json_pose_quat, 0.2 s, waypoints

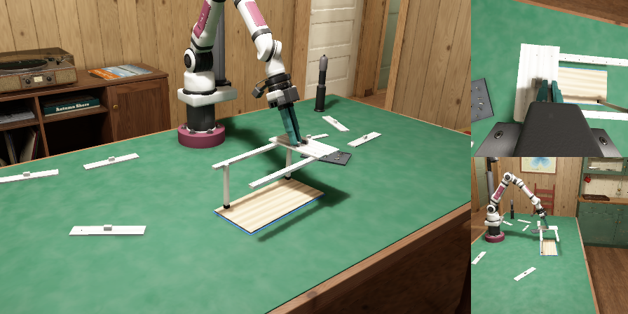R 475 13 154, 43 5 -90, 13 -99 0, 7. Camera 1231 -710 570, -75 52 -41, 57 82 0
{"arm": {"position": [0.475, 0.013, 0.154], "rotation": [0.014, -0.973, -0.062, -0.224], "gripper": 0.007}}

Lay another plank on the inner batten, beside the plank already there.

{"arm": {"position": [0.475, 0.013, 0.151], "gripper": 0.000}}
